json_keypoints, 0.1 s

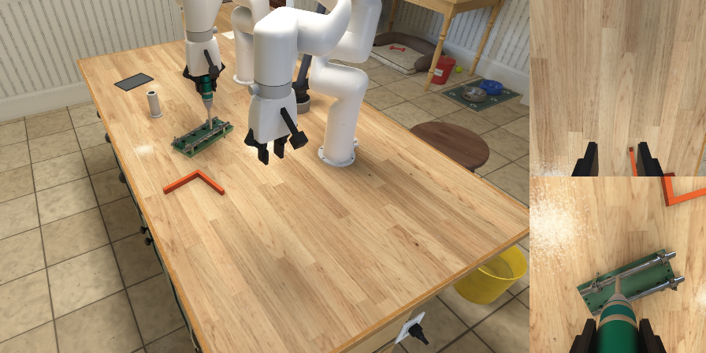R 398 51 226, -1 0 -100, 100 -4 -1, 37. L 423 500 269, 0 0 -100, 100 7 0, 34. Camera 769 1074 771, -38 -65 -66, -87 50 0
{"right": {"points": [399.8, 51.3, 345.8, 369.7, 52.2, 226.2, 426.5, 49.9, 225.4]}, "left": {"points": [422.4, 500.7, 389.4, 449.9, 502.4, 269.5, 395.8, 498.4, 269.3]}}

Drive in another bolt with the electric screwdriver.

{"right": {"points": [437.4, 65.1, 346.8, 426.0, 65.5, 226.9, 446.0, 64.7, 226.7]}, "left": {"points": [422.4, 500.9, 389.4, 450.0, 502.5, 269.5, 395.9, 498.6, 269.3]}}
